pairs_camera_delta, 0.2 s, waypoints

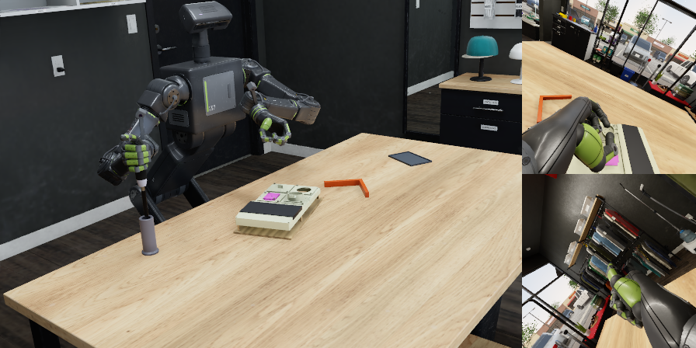R -282 -58 1549, 69 8 -72, -73 17 -67, 0, tips 54 100 77, 22 32 65, 5 28 63, -11 26 61, -27 36 70. L 41 -98 1913, -13 77 -62, -99 -4 16, 2, tips 18 -35 106, 18 -59 108, 6 -44 74, -10 -40 66, -21 -39 60. Base. Camera 731, -6 -94 -32

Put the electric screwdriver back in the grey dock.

R: position x=+1 y=+5 z=+1 rotation rx=+0.1 ry=+0.0 rz=+0.2 thumb thumb_x=+0 thumb_y=+0 thumb_z=+0 index index_x=+0 index_y=+2 index_z=-3 middle middle_x=+0 middle_y=+5 middle_z=-6 ring ring_x=+0 ring_y=+2 ring_z=-4 little little_x=+0 little_y=+0 little_z=-2 | L: position x=+0 y=+0 z=+0 rotation rx=-0.1 ry=+0.0 rz=+0.0 grip=+1 thumb thumb_x=+0 thumb_y=+0 thumb_z=+0 index index_x=+0 index_y=+0 index_z=+0 middle middle_x=+0 middle_y=+0 middle_z=+0 ring ring_x=+0 ring_y=+0 ring_z=+0 little little_x=+0 little_y=+0 little_z=+0 | base forward=+0 left=+0 turn_left=+0.0
